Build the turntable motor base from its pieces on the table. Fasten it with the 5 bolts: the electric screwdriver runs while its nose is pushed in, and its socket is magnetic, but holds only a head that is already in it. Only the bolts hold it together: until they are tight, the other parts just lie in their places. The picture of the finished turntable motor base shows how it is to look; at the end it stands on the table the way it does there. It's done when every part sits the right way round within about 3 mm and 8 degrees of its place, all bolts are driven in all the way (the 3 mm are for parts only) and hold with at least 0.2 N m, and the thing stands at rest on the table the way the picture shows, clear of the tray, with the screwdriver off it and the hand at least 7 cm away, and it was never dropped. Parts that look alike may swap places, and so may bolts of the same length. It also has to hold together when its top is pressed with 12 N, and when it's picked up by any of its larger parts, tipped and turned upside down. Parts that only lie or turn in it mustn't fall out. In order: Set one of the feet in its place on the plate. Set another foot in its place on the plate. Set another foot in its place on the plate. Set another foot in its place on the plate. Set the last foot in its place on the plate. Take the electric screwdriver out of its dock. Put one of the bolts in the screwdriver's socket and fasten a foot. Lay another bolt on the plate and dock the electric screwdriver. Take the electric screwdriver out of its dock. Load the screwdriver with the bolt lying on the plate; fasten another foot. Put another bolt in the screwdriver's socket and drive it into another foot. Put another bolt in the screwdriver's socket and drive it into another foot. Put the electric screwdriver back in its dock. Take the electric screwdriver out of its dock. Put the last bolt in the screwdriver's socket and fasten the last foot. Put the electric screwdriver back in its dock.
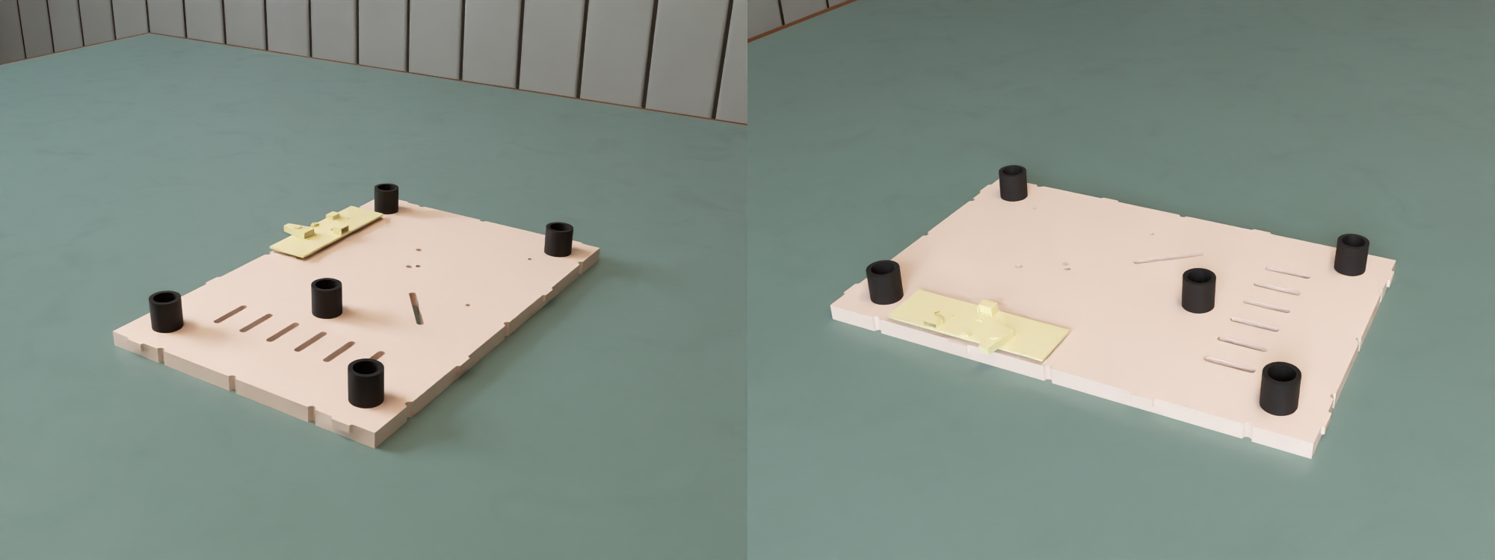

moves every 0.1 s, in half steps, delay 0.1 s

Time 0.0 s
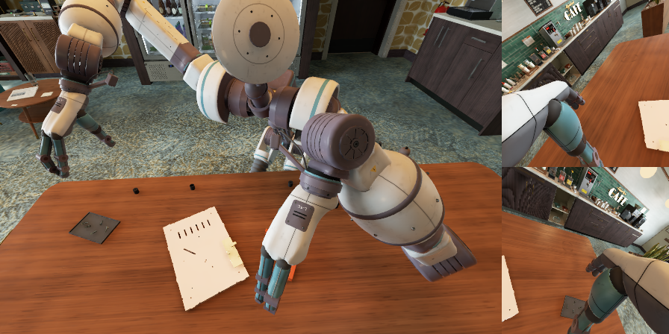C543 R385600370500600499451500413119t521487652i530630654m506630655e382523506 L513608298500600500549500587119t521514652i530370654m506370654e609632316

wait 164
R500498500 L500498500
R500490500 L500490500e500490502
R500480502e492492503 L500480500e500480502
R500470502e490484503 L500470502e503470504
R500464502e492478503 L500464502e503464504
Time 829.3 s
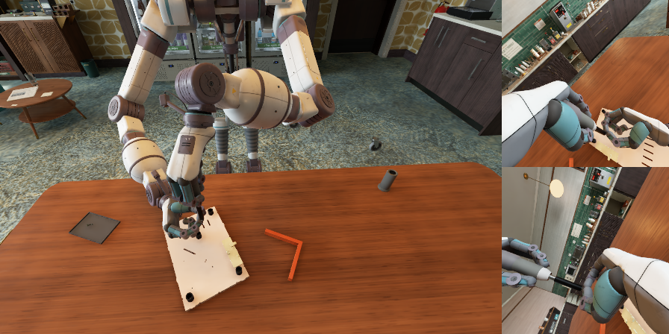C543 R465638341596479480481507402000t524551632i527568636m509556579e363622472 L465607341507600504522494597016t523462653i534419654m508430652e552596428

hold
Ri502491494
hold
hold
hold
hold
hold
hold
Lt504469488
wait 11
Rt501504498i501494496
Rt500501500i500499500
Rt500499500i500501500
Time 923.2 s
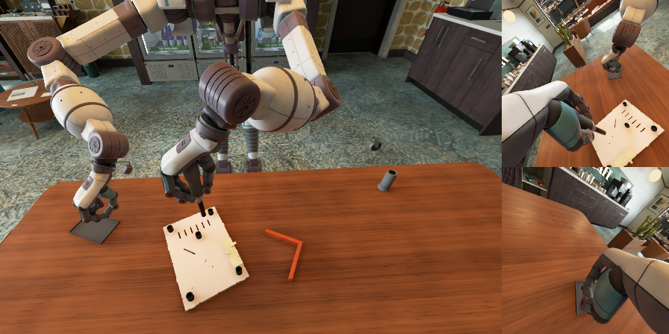C543 R376659362502600500436501423000t524550633i528566635m508555579e322565468 L466601338509600498595492531019t522464653i535424654m509426654e554587423

R533494493494464487500
R537494493493466483500e486482516
R543494490493468477500
R547492489490472473500
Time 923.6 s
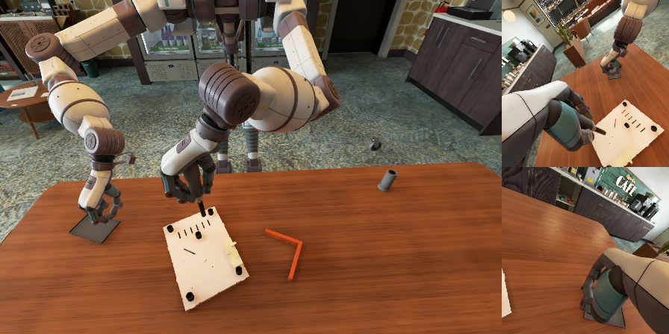C543 R384658360510599497458502409000t524550633i528566635m508555579e319562470 L466602338509600498595492531019t522464653i535424654m509426654e554587423

R549492489489476469500
R553490490489482465500 Lm500508496
R553490488490486461500
R555492490490490459500
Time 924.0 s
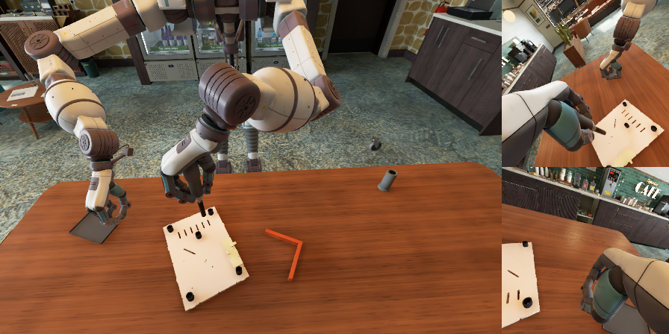C543 R394656358528596494472502404000t525551633i528566635m508555579e319562472 L466602338509600498595492531019t522464653i535424654m509426654e554587423

R553492488490494459500
R553494488492498459500
R553496488494500458500
R555496488494502458500e512528496
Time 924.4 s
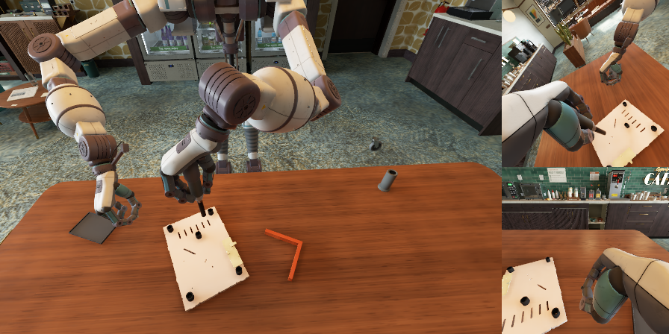C543 R406654356553584490478502402000t525551633i528566635m508555579e319565473 L466602338509600498595492531019t522464653i535424654m510426654e554587423

R555496488492502459500i501494497
R555496488492502459500
R553498490494502458500
R557498490494502458500
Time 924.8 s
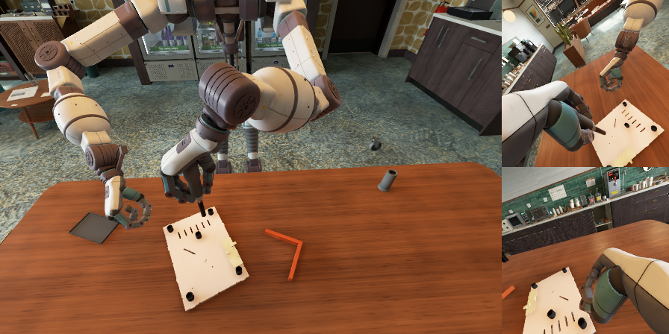C543 R417652353574566486479504402000t525551633i528566634m508555579e322572472 L466602338509600498595492531019t522464653i535424654m510426654e554587423

R555498488492502461500
R555500488492502461500
R555498488492502459500
R557498490494502458500
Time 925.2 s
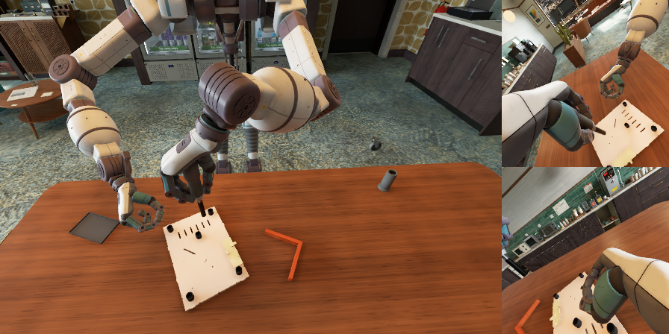C543 R429651350589543483479505402000t525551633i528566634m508555579e328584472 L466602338509600498595492531019t522464653i535424654m510426654e554587423

R557500490494502460500
R559498487494504460500
R559500487494504460500t501508495
R559500487492502459500
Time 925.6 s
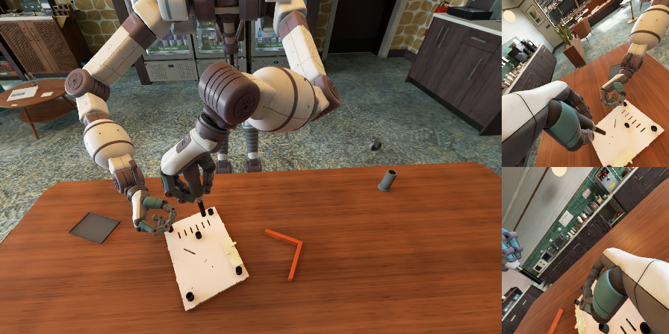C543 R441649348597516481480506402000t525551633i528566634m508555579e337596471 L466601338509600498595492531019t522464653i535424654m510426654e554587423

R561498487492502461500
R565492489495502462500
R569482488495502466500
R563470489497502478500
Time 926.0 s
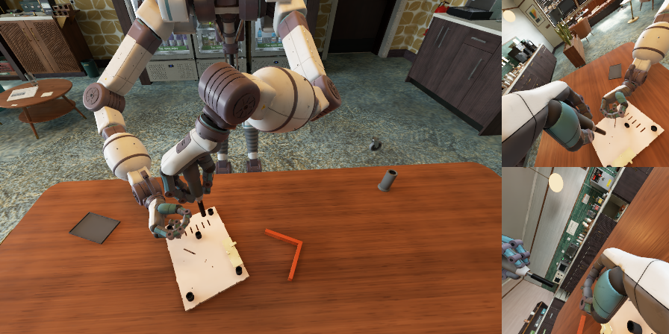C543 R455646345597486480481507402000t525551633i528566634m508555579e353610466 L466602338509600498595492531019t522464653i535424654m510426654e554587423

R553462490499502490500
R536464495
R524476497
hold
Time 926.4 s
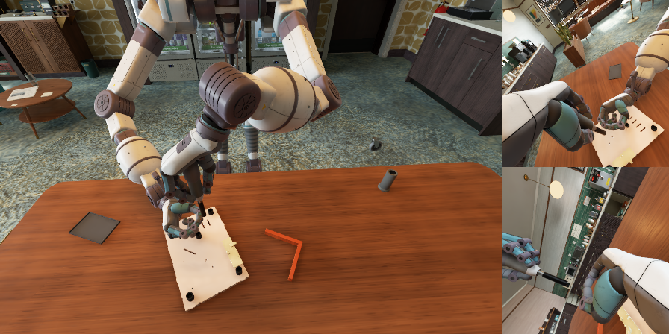C543 R464640343596479479480507402000t525551633i528566634m508555579e357613465 L466601338509600498595492531019t522464653i535424654m510426654e554587423

hold
hold
R500498500
hold
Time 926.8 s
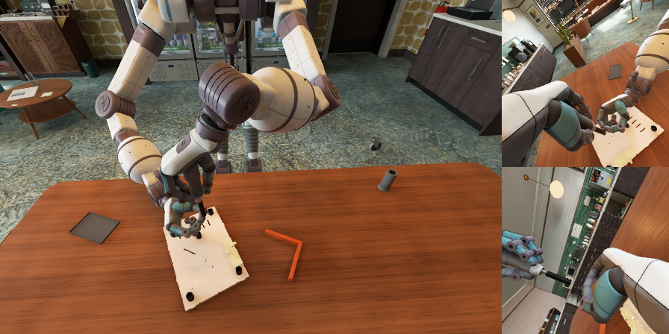C543 R465639342595479479480507402000t525551633i528566634m508555579e358614465 L466602338509600498595492531019t522464653i535424654m510426654e554587423

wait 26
Ri501495498 Lt507466487
hold
hold
hold
